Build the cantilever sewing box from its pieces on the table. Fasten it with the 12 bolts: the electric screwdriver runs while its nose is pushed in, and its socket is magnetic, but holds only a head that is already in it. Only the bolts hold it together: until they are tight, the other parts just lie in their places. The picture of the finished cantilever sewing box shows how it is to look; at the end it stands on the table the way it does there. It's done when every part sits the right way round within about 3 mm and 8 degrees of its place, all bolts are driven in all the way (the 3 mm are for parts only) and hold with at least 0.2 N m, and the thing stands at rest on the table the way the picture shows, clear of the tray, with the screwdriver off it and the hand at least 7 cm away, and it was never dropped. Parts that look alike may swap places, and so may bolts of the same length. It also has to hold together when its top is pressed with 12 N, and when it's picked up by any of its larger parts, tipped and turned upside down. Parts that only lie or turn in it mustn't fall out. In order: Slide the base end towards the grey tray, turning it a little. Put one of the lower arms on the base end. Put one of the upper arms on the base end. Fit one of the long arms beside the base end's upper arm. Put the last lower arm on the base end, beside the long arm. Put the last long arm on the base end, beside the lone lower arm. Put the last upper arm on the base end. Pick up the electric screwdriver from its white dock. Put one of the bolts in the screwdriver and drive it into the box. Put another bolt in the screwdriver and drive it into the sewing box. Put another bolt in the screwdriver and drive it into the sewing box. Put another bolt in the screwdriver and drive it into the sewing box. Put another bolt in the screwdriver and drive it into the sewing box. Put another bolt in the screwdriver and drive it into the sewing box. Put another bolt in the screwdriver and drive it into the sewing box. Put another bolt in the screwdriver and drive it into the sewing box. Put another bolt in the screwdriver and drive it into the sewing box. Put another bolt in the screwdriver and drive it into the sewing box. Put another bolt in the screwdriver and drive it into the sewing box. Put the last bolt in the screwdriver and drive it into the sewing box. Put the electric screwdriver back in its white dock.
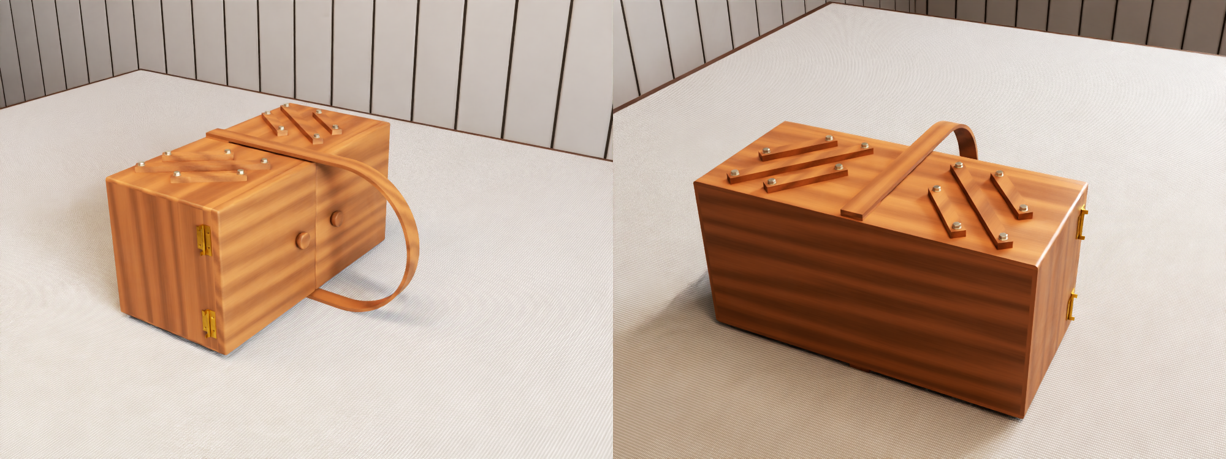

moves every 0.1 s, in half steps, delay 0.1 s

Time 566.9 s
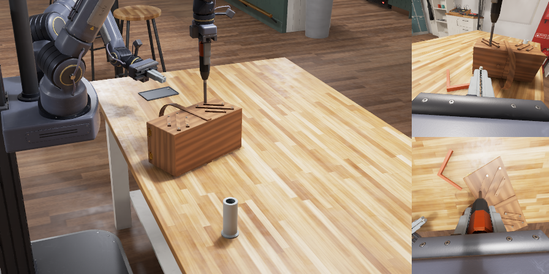C526 R501651702501600500534499406032e444564655 L463684746575518437436500423002e389611820

hold
hold
hold
hold
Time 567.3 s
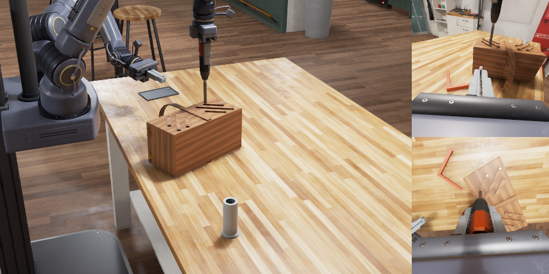C526 R501651702501600500534499406032e444564655 L463684746575518437436500423002e389611820

hold
hold
hold
hold
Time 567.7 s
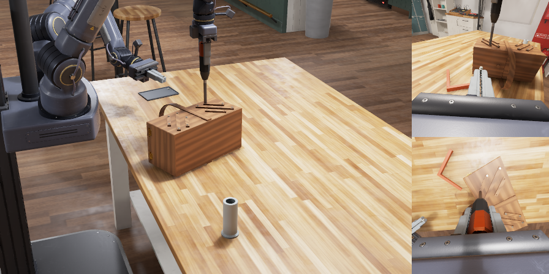C526 R501652702501600500535499406032e444564655 L463684746575518437436500423002e389611820

hold
hold
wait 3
R497502499
R497498499
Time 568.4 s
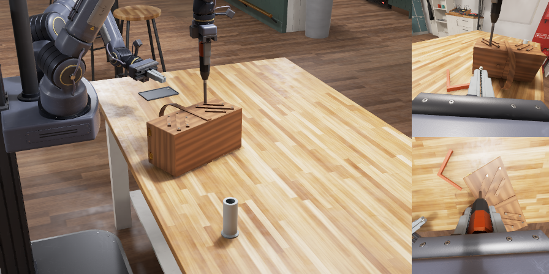C526 R501651702501600500534499406032e444564655 L463684746575518437436500423002e389611820

R497498499501494502500
R497500499503490501500
R497496499503492501500
R497490499
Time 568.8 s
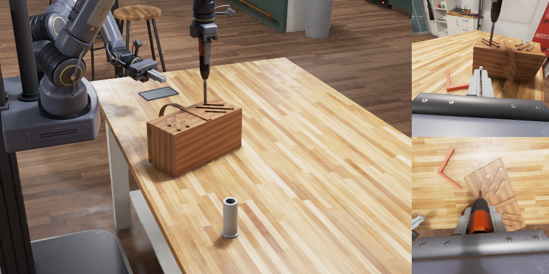C526 R501651702501600500538500408032e444564655 L463684746575518437436500423002e389611820

R497480499
R494468501
R484462513
R473460530500502500500
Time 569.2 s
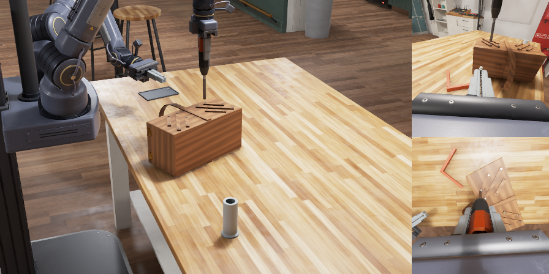C526 R500647702500600501539500408032e443563654 L463683746575518437436500423002e389611820

R458462549
R446468565500502500500
R436474572500502500500
R433478574500504500500
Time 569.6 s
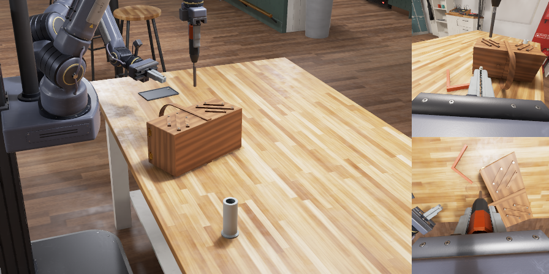C526 R490639714500600500538500407032e439561657 L463684746575518437436500423002e389611820

R435482570
R434486573500502500500
R434492576500502500500
R437498574
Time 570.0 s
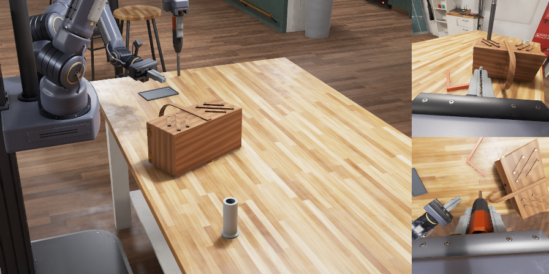C526 R476636731500600500536500407032e435560665 L463684746575518437436500423002e389611820

R448502559502502499500
R461504541
R475504525
R484504513
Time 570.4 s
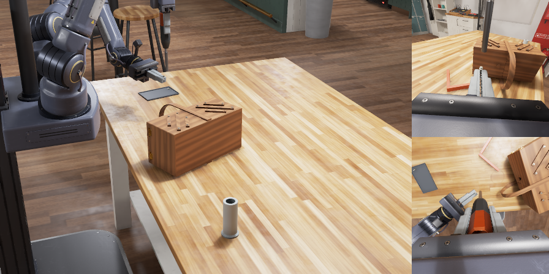C526 R466638744501600500535500406032e433561673 L463684746575518437436500423002e389611820

R489502508
R490500507
R492500506
R492502506
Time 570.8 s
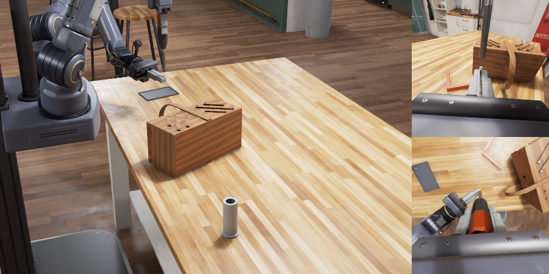C526 R464639746501600500535500406032e432562676 L463684746575518437436500423002e389611820

hold
hold
hold
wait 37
L499494498
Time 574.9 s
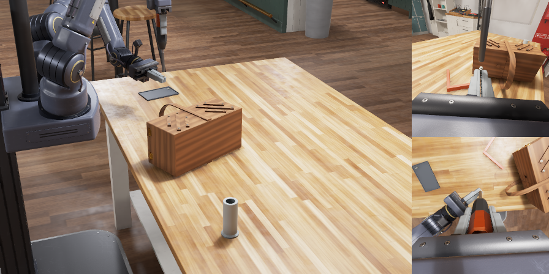C526 R463639747501600500535500406032e432562676 L463684746575518437436500423002e389611820

L497488499
L497486499
L498484501
L499486498
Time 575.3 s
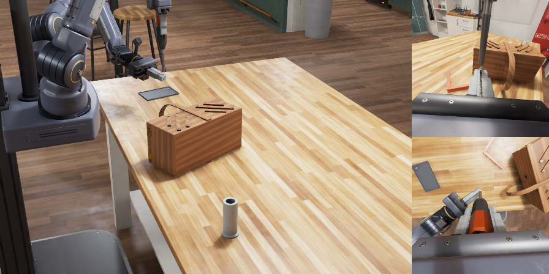C526 R463639747501600500535500406032e432562676 L463682747575518437436500423002e388609819

L498490496
L499494498
L499494498
hold
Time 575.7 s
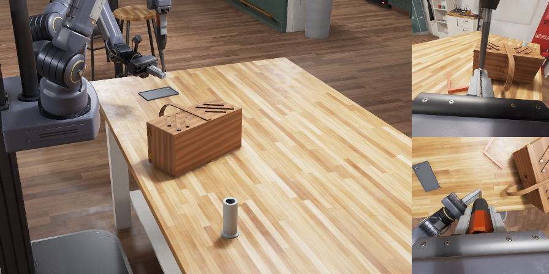C526 R463639747501600501535500406032e432562677 L463680747575518437436500423002e388607819

L498494496
hold
hold
L498498496499500498500
